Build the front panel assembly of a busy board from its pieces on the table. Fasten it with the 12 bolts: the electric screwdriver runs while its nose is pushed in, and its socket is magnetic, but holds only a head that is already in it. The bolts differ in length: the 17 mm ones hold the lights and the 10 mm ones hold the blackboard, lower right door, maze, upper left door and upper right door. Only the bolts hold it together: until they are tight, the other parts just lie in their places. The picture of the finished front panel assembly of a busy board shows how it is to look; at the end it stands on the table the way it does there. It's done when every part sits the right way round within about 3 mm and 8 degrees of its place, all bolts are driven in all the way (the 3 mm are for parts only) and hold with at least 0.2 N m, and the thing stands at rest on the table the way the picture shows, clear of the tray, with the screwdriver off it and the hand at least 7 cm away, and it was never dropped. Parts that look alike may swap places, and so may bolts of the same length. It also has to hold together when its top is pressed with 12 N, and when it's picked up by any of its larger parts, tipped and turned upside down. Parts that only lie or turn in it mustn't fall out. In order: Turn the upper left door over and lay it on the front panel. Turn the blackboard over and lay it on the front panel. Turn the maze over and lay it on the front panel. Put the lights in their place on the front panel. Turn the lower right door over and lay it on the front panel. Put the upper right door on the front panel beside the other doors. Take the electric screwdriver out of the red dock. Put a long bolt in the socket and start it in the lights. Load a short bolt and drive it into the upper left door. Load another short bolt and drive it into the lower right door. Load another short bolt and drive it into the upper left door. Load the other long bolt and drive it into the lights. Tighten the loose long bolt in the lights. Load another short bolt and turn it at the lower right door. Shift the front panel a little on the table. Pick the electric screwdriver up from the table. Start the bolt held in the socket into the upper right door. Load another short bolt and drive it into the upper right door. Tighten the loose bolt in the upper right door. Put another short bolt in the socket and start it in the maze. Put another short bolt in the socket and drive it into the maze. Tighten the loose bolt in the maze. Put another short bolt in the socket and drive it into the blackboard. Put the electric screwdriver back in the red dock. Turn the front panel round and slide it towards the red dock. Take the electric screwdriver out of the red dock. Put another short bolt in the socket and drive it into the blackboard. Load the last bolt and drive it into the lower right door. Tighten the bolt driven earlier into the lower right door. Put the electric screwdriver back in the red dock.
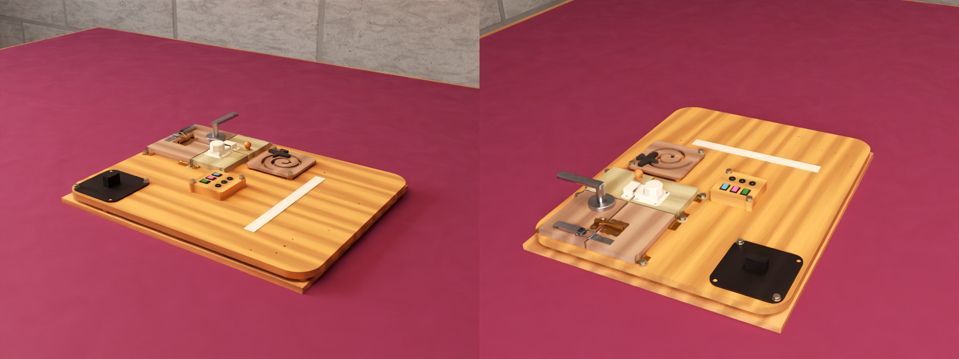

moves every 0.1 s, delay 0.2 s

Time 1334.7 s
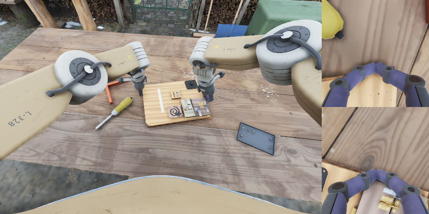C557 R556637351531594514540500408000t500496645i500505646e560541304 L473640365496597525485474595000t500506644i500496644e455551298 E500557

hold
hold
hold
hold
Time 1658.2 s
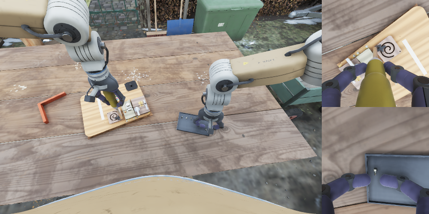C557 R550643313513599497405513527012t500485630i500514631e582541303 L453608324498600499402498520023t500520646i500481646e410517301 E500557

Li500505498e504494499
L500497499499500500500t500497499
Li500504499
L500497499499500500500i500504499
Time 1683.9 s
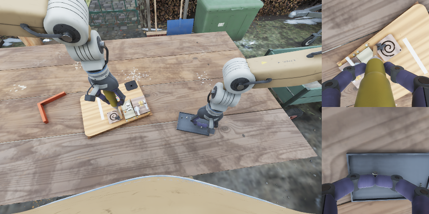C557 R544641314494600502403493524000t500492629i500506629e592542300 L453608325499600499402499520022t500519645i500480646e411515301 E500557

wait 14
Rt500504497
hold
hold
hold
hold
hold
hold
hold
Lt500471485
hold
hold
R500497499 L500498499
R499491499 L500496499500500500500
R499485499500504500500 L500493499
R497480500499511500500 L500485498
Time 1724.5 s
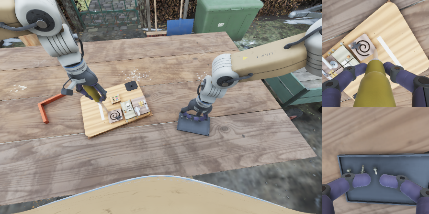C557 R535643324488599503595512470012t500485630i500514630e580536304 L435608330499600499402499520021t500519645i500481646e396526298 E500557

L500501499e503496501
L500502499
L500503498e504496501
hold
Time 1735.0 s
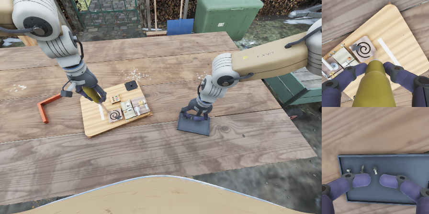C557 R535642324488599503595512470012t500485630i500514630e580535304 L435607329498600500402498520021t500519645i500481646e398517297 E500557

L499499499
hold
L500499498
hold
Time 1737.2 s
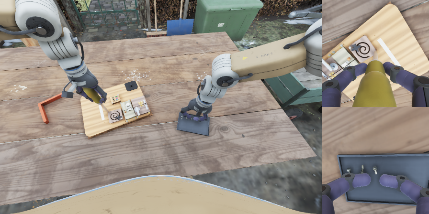C557 R535643324488599503595512470012t500485630i500514630e579536304 L435609329499600499402499520021t500519645i500481646e396522298 E500557

hold
hold
hold
hold
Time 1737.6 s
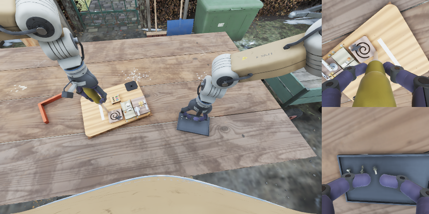C557 R535643324488599503595512470012t500485630i500514630e579536304 L434609329499600499402499520021t500519645i500481646e396522298 E500557

hold
hold
hold
hold
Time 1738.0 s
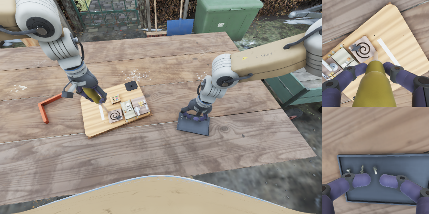C557 R535643324488599503595512470012t500485630i500514630e580536304 L434609329498600499402499520021t500519645i500481646e396522298 E500557

L500499499
L500498499e505495501
L501498499
L501498498
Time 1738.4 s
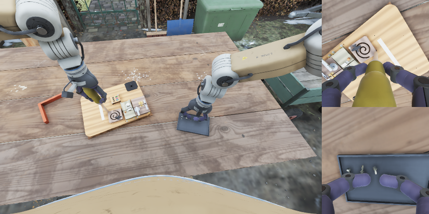C557 R535643324488599503595512470012t500485630i500514630e580536304 L434609329498600499402499520021t500519645i500481646e396522298 E500557

Le504497501
hold
hold
hold
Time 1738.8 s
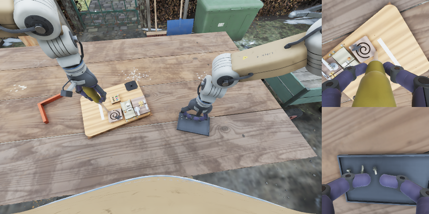C557 R535642324488599503595512470012t500485630i500514630e580536304 L435608329498600499402499520021t500519645i500481646e397519297 E500557

hold
hold
L500499499
L500498499e504497501
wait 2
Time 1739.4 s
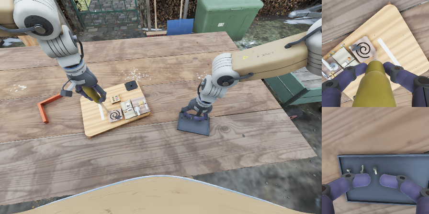C557 R535642324488599503595512470012t500485630i500514630e580535304 L435607329498600499402499520021t500519645i500481646e397519297 E500557

hold
hold
hold
hold
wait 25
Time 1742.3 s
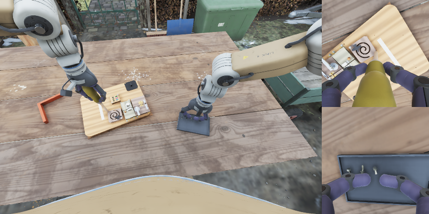C557 R535642324488599503595512470012t500485630i500514630e580535304 L435607329498600499402499520021t500519645i500481646e397518297 E500557

hold
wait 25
L501497498
L501495498e504494500
L500493498
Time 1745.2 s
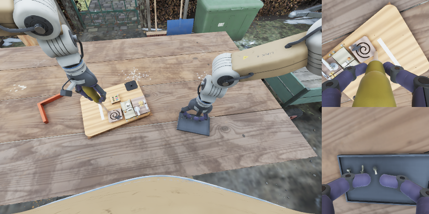C557 R535642324488599503595512470012t500485630i500514630e580535304 L435607329498600499402499520021t500519645i500481646e398518297 E500557

L500492498e504492499
L501492499
L501493501498500500500
L501494504496500501500
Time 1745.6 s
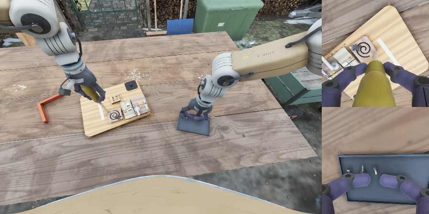C557 R535642324488599503595512470012t500485630i500514630e580535304 L435605328498600499402499520021t500519645i500481646e398515296 E500557

L502495505495500501500
L502496505495499501500
L502497505496499501500
L501498504
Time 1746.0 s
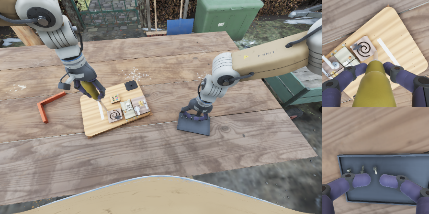C557 R535642324488599503595512470012t500485630i500514630e580535304 L435603330498600494402499520021t500519645i500481646e402514297 E500557

L501499501499500500500
hold
hold
hold
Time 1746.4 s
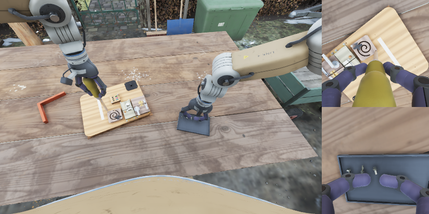C557 R535642324488599503595512470012t500485630i500514630e580535304 L435603332497599489402499519021t500519645i500481646e406514299 E500557

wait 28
L500499498
L500501498
L500502498
L500502499
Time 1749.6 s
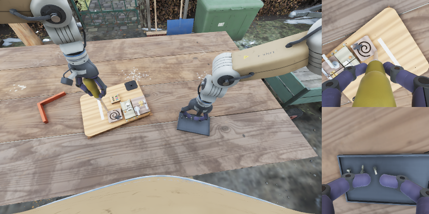C557 R535642324488599503595512470012t500485630i500514630e580535304 L435604332497599489402499519021t500519645i500481646e406514299 E500557

L500501499
hold
L500498497
L500498497
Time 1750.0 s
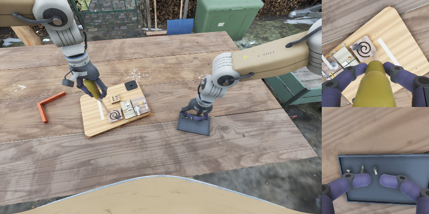C557 R535642324488599503595512470012t500485630i500514630e580535304 L435605332497599489402499519021t500519645i500481646e406515299 E500557

hold
L500498497
hold
L500498497
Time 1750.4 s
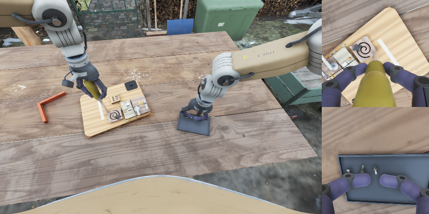C557 R535642324488599503595512470012t500485630i500514630e580535304 L435606332497599489402499519021t500519645i500481646e405515299 E500557

hold
L501498497
hold
L500498498
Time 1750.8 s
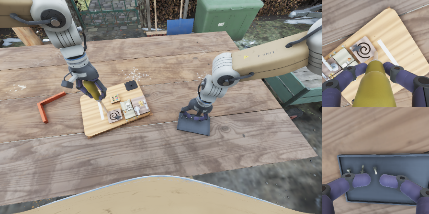C557 R535642324488599503595512470012t500485630i500514630e580535304 L435606331497599489402499519021t500519645i500481646e405515299 E500557

L500499498
L500500498
L501500499
hold
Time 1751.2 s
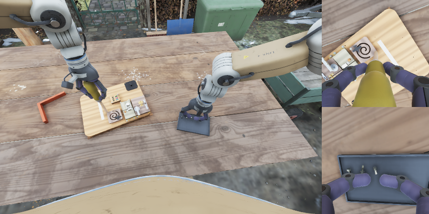C557 R535642324488599503595512470012t500485630i500514630e580535304 L435606331497599489402499519021t500519645i500481646e405516299 E500557

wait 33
L500499499
hold
L500499499
hold
L500499498
hold
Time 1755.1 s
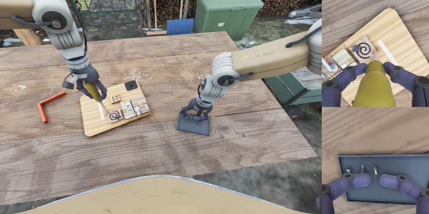C557 R535642324488599503595512470012t500485630i500514630e580535304 L435607331497599489402499519021t500519645i500481646e405516299 E500557

L500499498
L501499498
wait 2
L501498499
hold
L501499499
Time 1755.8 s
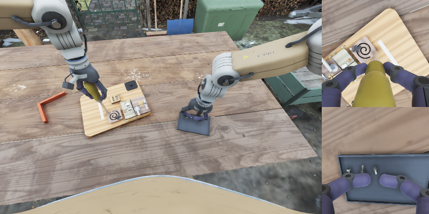C557 R535642324488599503595512470012t500485630i500514630e580535304 L435607331497599489402499519021t500519645i500481646e405516299 E500557

hold
L500499498
hold
hold
hold
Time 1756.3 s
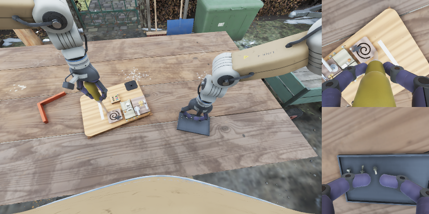C557 R535642324488599503595512470012t500485630i500514630e580535304 L435607331497599489402499519021t500519645i500481646e405516299 E500557

hold
Le496526505
hold
hold
hold
